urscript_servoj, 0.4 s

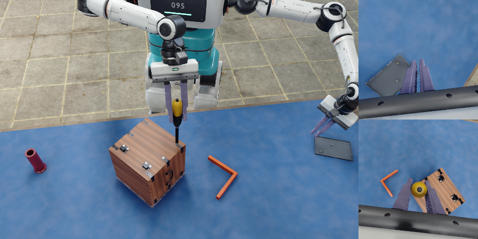R joints 113 2 -96 72 -88 75 -127, 577 76 366, 44 14 -89, 31 -95 0, 30. L joints 35 88 -55 74 -74 75 -54, 332 594 85, -3 -21 -98, -56 -81 19, 8. Torso joints 391. Base. Camera 1166 181 1091, -62 -11 -78, -17 98 1
servoj([1.9732, 0.0375, -1.6786, 1.2492, -1.5408, 1.3161, -2.2227]) # right
rq_move(196) # right
servoj([0.6032, 1.5441, -0.9683, 1.2868, -1.2902, 1.3099, -0.9352]) # left
rq_move(240) # left
set_torso([0.391])
set_base([0.000, 0.000, 0.0000])

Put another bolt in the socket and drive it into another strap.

servoj([1.9742, 0.0373, -1.6779, 1.2489, -1.5402, 1.3175, -2.2227]) # right
rq_move(255) # right
servoj([0.5339, 1.5387, -1.0115, 1.1451, -1.3573, 1.1419, -0.8754]) # left
rq_move(237) # left
set_base([0.000, 0.000, -0.0001])
